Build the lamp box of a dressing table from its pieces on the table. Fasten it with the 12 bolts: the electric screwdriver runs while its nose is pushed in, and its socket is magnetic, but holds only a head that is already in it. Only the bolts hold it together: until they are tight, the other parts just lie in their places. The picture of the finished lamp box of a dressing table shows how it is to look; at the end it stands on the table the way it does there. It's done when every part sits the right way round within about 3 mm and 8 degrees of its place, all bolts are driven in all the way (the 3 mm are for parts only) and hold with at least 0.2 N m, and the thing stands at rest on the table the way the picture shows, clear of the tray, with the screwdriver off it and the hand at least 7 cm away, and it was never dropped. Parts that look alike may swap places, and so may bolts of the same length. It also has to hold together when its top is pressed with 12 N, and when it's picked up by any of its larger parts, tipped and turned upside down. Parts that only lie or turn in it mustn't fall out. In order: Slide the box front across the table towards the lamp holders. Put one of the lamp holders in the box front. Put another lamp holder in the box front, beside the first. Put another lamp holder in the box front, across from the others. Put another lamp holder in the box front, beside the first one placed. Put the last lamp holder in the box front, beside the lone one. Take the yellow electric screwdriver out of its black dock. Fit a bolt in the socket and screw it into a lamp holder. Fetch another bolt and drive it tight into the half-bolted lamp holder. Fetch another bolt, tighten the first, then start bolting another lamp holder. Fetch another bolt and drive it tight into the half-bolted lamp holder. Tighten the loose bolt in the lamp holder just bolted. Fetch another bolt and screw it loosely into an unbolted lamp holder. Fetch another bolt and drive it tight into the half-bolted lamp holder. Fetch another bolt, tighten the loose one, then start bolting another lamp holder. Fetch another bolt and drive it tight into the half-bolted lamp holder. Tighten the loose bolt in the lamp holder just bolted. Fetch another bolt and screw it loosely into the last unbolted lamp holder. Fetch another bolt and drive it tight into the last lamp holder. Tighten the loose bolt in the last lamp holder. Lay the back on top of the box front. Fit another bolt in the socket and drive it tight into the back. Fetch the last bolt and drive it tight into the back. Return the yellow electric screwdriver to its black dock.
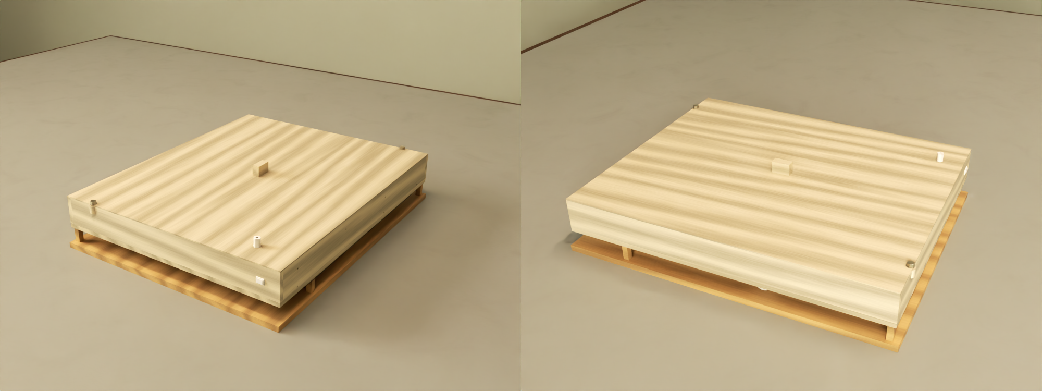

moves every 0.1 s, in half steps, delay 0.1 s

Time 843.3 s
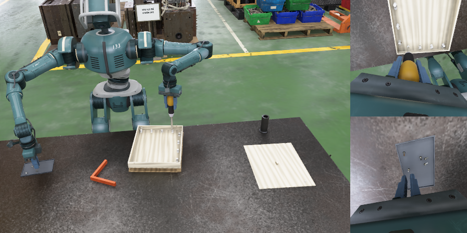C533 R326745534503600501477500597010e299659597 L491707598500600499406500535036e538652657

L498508499
L498508499
L500508500
L502506501
L500504500
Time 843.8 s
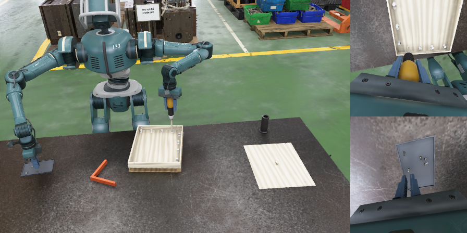C533 R326745534503600501477500597010e299659597 L490710597500600499406500535036e538653657

L500502500
L503500499
L504498500
L504498502
hold
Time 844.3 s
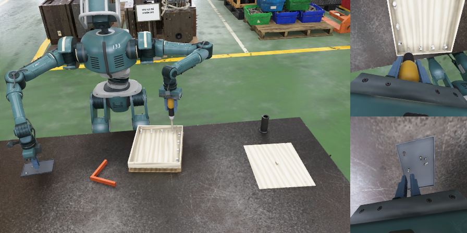C533 R326745534503600501477500597010e299659597 L491711597500600499406500535036e538653657

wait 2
L497498501
hold
L498498499
L499500497
L501500498
